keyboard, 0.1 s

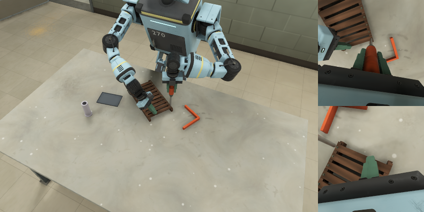R -27 1077 863, 55 79 -27, -44 0 -90, 0. L 73 940 918, 0 100 -1, 100 0 -2, 29. Base. Camera 1118, 0 76 65, 100 0 0

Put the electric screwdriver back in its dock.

R> f1 L> r4 x29
